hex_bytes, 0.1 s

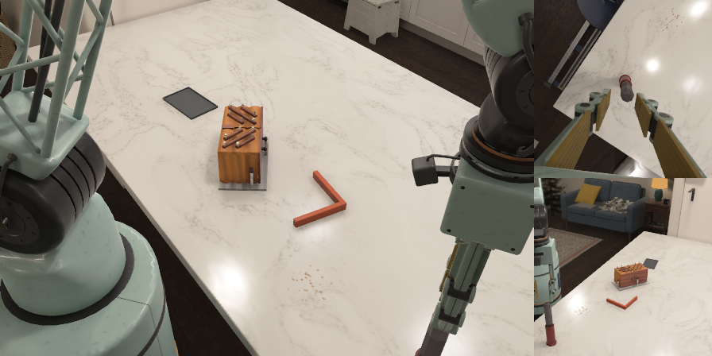R 240 557 408, 0 100 0, 42 0 91, 49. Base. Camera 822, 0 65 76, 100 0 0

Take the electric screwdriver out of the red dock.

80580B80080080084AB8C800800800
